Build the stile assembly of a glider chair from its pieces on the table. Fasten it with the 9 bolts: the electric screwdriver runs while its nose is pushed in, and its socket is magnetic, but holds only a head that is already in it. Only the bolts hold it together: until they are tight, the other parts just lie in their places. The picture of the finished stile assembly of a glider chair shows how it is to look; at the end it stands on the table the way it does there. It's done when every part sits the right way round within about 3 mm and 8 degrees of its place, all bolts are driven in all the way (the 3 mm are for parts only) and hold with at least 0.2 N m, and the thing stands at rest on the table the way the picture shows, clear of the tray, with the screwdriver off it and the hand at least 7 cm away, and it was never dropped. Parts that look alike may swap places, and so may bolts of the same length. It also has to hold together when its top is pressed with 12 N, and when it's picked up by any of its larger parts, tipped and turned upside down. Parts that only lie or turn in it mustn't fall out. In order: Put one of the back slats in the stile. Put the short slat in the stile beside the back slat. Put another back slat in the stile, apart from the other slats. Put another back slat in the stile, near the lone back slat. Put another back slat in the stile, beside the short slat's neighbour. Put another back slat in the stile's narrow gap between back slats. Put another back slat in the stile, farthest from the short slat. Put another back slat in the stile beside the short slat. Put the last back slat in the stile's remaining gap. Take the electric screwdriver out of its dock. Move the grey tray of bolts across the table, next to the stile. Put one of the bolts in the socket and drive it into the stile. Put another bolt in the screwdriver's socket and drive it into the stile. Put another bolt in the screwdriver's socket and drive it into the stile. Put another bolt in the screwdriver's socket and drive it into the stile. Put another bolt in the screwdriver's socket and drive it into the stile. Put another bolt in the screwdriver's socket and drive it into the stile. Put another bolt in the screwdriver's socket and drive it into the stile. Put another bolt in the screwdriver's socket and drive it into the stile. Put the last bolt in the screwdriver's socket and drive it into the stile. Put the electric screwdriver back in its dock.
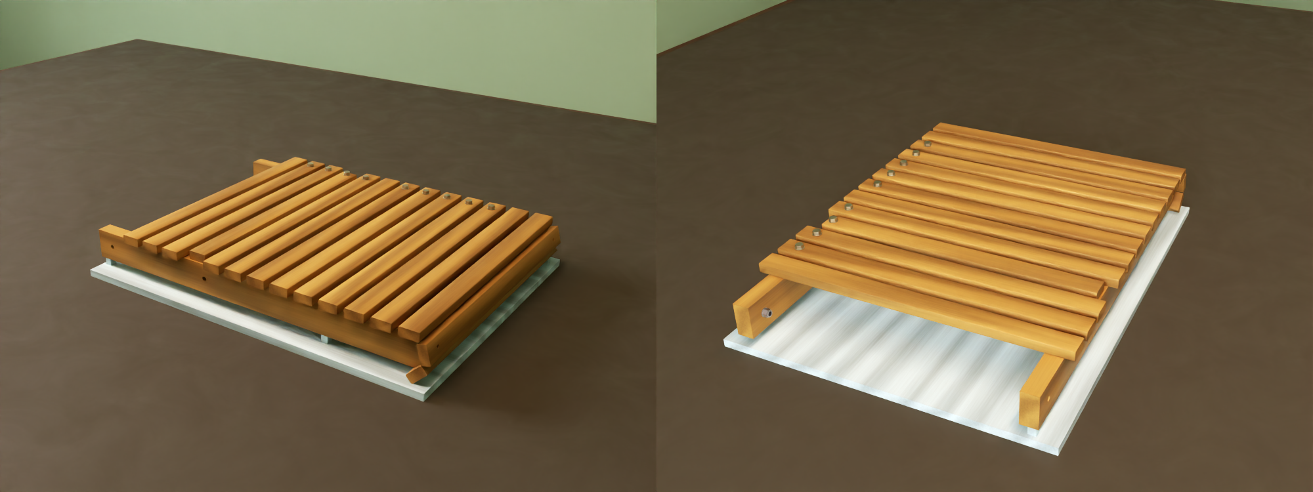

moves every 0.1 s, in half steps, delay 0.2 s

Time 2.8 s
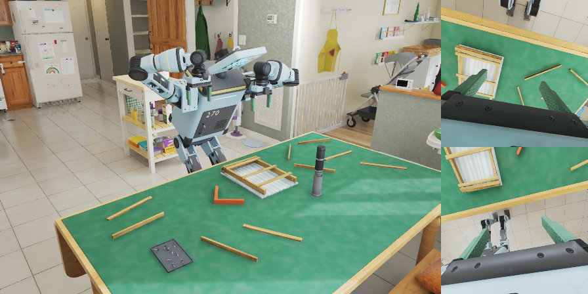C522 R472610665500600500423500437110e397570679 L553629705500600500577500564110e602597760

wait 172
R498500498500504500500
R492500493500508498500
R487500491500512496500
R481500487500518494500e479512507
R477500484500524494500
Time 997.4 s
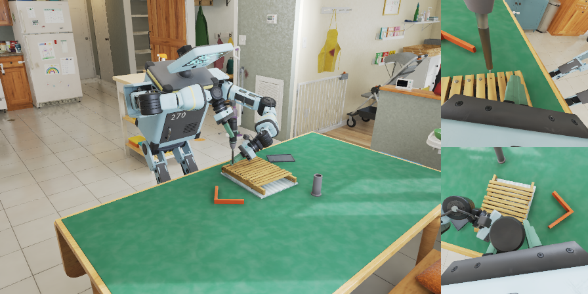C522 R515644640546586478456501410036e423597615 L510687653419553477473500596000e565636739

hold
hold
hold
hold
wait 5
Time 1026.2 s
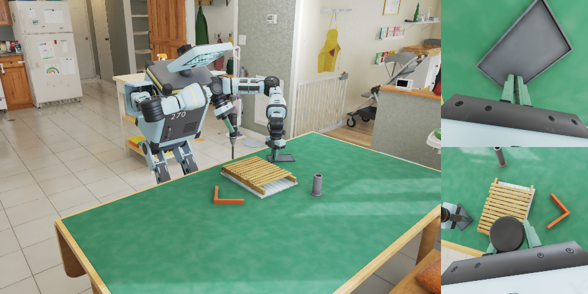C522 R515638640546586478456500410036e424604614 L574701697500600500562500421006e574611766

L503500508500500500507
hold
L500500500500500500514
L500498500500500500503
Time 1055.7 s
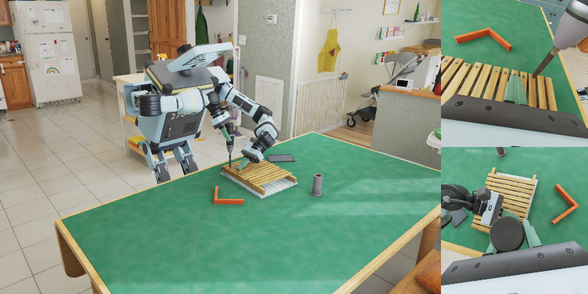C522 R512651645547585477456501410036e422599614 L520689640432553450441500581000e560650744

hold
hold
R500498500
R500500500
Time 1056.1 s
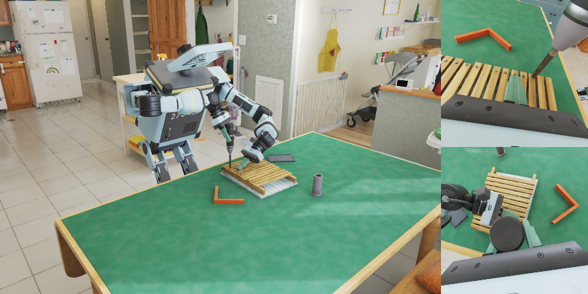C522 R512651645547585477456501410036e422599614 L520689640432553450441500581000e560650744

hold
hold
hold
hold
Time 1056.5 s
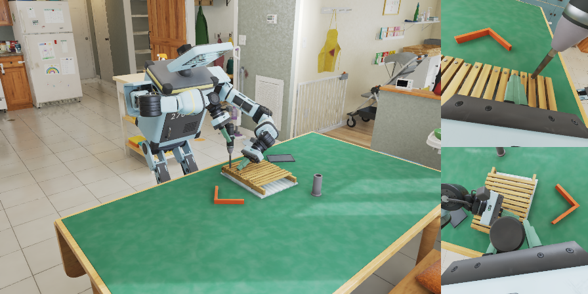C522 R512652645547585477456501410036e422599614 L520689640432553450441500581000e560650744

hold
hold
hold
Re503578492
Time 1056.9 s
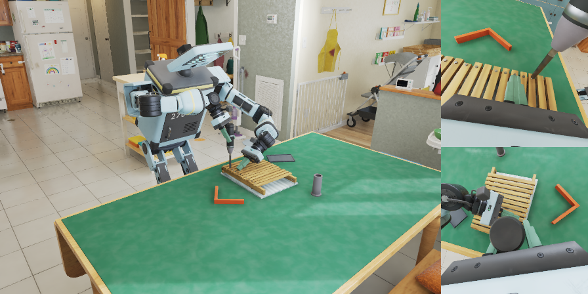C522 R512652645547585477456501410036e422599614 L520689640432553450441500581000e560650744

hold
R498502498502500500500
R500500498
R500500498
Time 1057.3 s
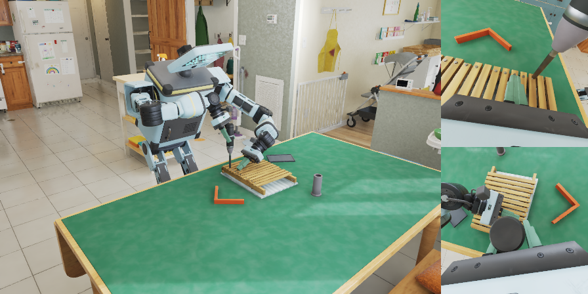C522 R512652645547585477456501410036e423609613 L520689640432553450441500581000e561651744

R500498498
R500500500
R500500504
hold
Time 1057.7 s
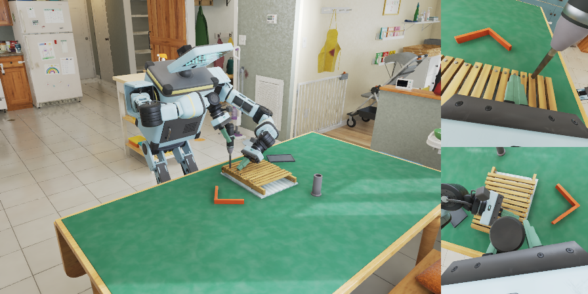C522 R512652644547585478456501410036e422609613 L520689640432553450441500581000e561651744

R498498504
R498500504
R498500504
R498500504
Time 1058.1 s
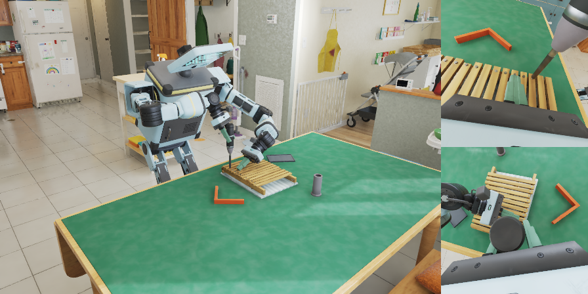C522 R512652645547585477456501410036e423609613 L520689640432553450441500581000e561651744

hold
R500500500
hold
hold
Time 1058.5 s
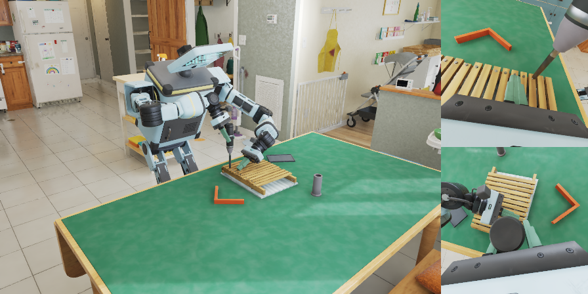C522 R511652645548585477456500410036e423609613 L520689640432553450441500581000e561651744

hold
hold
hold
Re500516500
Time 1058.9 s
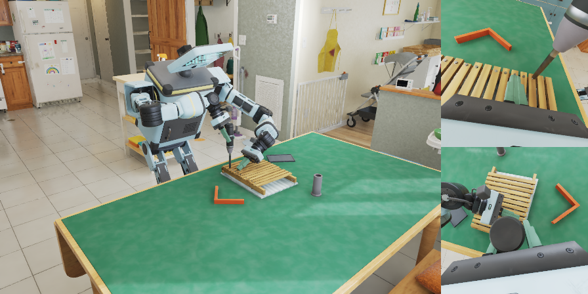C522 R511652645547585477456501410036e423609613 L520689640432553450441500581000e561651744

hold
hold
hold
hold
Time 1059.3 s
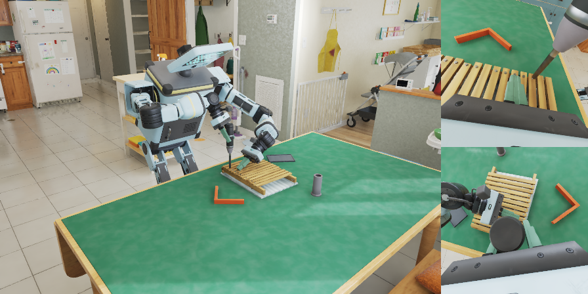C522 R511652645547585477456501410036e423611613 L520689640432553450441500581000e560651744

hold
hold
hold
hold
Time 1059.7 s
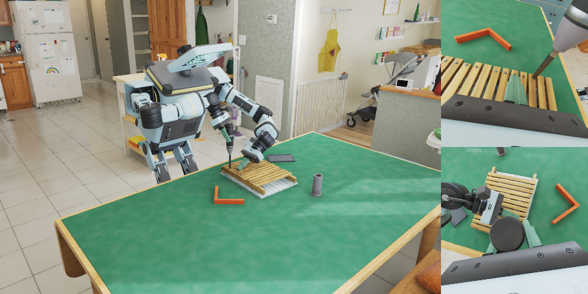C522 R511652645547585477456501410036e423611613 L520689640432553450441500581000e560651744

hold
hold
hold
hold
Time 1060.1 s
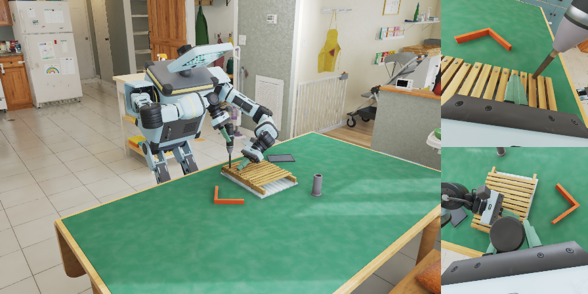C522 R511652645547585477456501410036e423611613 L520689640432553450441500581000e560651744

R500502500
R500506498
R502510498
R500512498
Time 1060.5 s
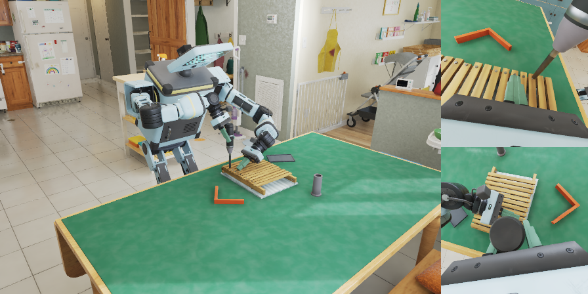C522 R511652645547585477456501410036e423611613 L520689640432553450441500581000e560651744

R500510500
R500510500
R500512500
hold
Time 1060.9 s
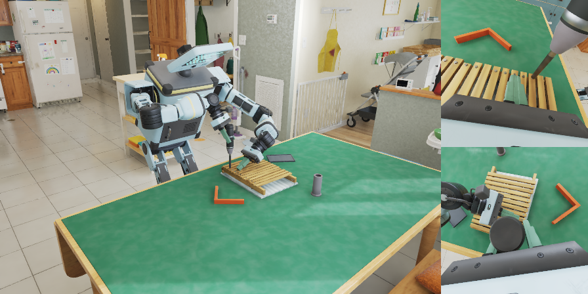C522 R511653645548585477456501410036e422612613 L520689640432553450441500581000e560651744

R500512500
hold
hold
R500514500
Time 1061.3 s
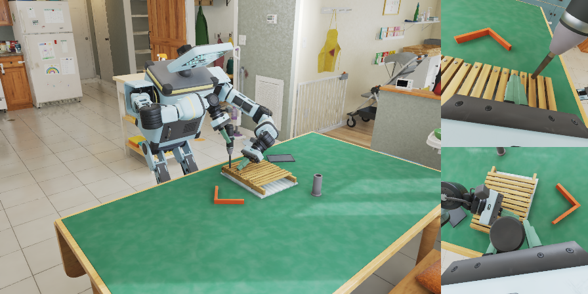C522 R511653645548585477456501410036e422612613 L519689640432553450441500581000e560651744

hold
hold
hold
R502514498
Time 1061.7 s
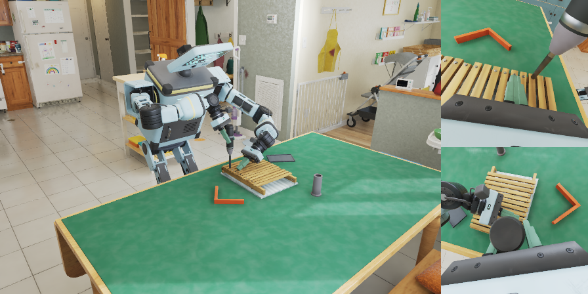C522 R511653645548585477456501410036e422612613 L519689640432553450441500581000e560651744

hold
hold
R500514500
hold
